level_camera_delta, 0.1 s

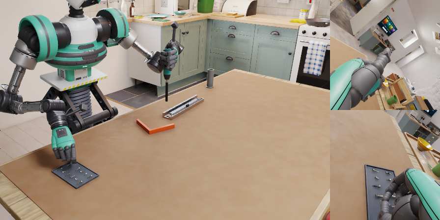R -324 636 949, 15 99 -8, 38 -13 -92, 0, tips 17 39 106, 19 51 108, 7 45 63, -11 43 56, -22 42 51. L -35 292 1173, -77 0 -63, -63 -4 77, 0, tips 64 -96 79, 22 -52 85, 5 -49 85, -12 -47 84, -30 -57 82. Base. Camera 658, 0 41 91, 100 -1 0

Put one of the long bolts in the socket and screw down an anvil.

R500491501t503516489i504485489m500501500r500500500l501500500 L505500499500502499500t500500500i500500497m500500496r500500498l500499500
